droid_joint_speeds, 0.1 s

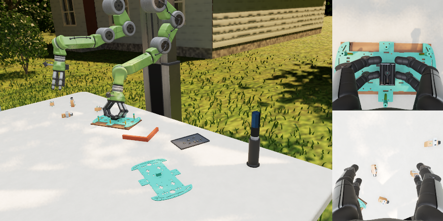R joints -1 -28 96 25 27 -97 152, 533 -196 172, 22 -3 -98, -50 -86 -9, 126, tips 18 -74 147, 18 74 147, -18 74 147, -18 -74 147. L joints -6 -53 78 50 6 -64 140, 424 204 27, 36 13 -92, 36 -93 1, 24, tips 18 21 129, 18 -19 128, -18 -24 129, -18 23 129. Torso joints 787. Base. Camera 1157 1428 550, -64 -70 -33, -72 69 -5

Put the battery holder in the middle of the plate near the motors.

[0.00, 0.00, 0.00, 0.00, 0.00, 0.00, 0.00, 0.00, 0.000, 0.000, 0.000, 0.000, 0.000, 0.000, 0.000, 0.000, 0.000, 0.000, 0.000, 0.000, 0.05, 0.03, -0.03, -0.02, 0.05, 0.05, -0.08, 0.81, 0.000, 0.000, 0.000, 0.000, 0.000, 0.000, 0.000, 0.000, 0.000, 0.000, 0.000, 0.000, 0.000, 0.000, 0.000, 0.00]
